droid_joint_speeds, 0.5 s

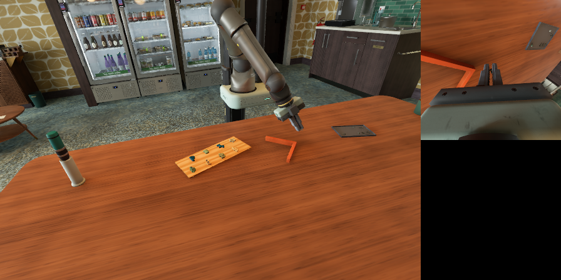R joints 43 44 49 121 -13 14 5, 530 72 70, 27 44 -86, -5 89 45, 6. Torso joints 472. Base. Camera 1220 -443 522, -84 15 -53, 22 97 -8

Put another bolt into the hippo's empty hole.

[0.85, 0.24, 0.27, 0.20, 0.71, -0.29, 0.52, 0.97, 0.000, 0.000, 0.000, 0.000]
